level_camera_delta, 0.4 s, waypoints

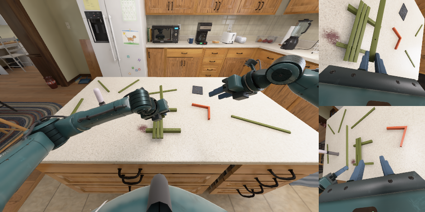R 251 256 392, -36 74 56, 93 34 15, 45. L 13 353 377, 34 76 55, 90 -43 3, 17. Base. Head 0 39. Camera 527, 0 63 78, 100 0 0

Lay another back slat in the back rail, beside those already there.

R497510484511499461500 L429578476503509549492 B500500500
